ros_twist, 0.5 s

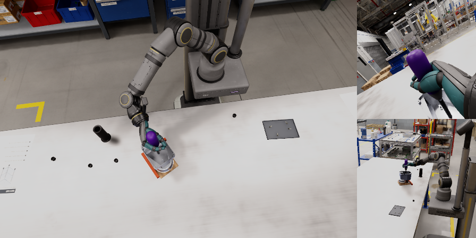R 504 -269 204, 45 85 -26, 88 -47 -2, 0, tips 13 39 103, 18 52 103, 4 41 103. Base. Camera 752 -216 870, -46 1 -89, 11 99 -4

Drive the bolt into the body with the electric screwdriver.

twist: {linear: {x: -0.001, y: 0.000, z: 0.007}, angular: {x: 0.00, y: 0.00, z: 0.00}}
gripper: {position: 0.000}
thumb: {thumb_x: 0.000, thumb_y: 0.000, thumb_z: 0.000}
index: {index_x: 0.000, index_y: 0.000, index_z: 0.000}
middle: {middle_x: 0.000, middle_y: 0.000, middle_z: 0.000}
cmd_vel: {linear: {x: 0.000, y: 0.000}, angular: {z: 0.000}}
